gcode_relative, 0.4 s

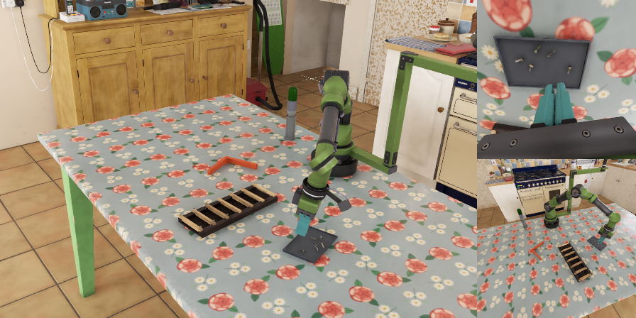R 433 305 57, 6 -18 -98, 84 55 -5, 6. Camera 1245 1129 814, -53 -73 -43, -82 58 2

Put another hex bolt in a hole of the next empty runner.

G91 G1 X3.3 Y-28.2 Z8.9 A-9.5 B2.3 C23.5 S0.2
